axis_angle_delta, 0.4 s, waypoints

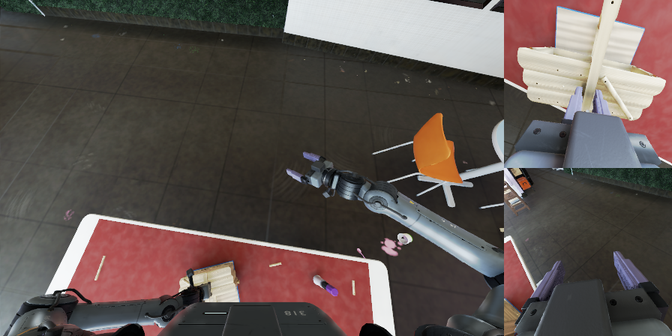R 478 -188 494, 60 60 -53, 71 -71 0, 94. L -21 220 172, -2 -4 -100, -24 97 -3, 23. Base. Head 0 69. Camera 216 0 1120, 36 0 -93, 0 -100 0

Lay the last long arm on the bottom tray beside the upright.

right position: 0.0 0.0 0.0
left position: 4.8 -0.7 5.7; rotation: -0.86 0.04 0.50 27.3
base: 0.0 0.0 0.0
head: -0.1 0.0
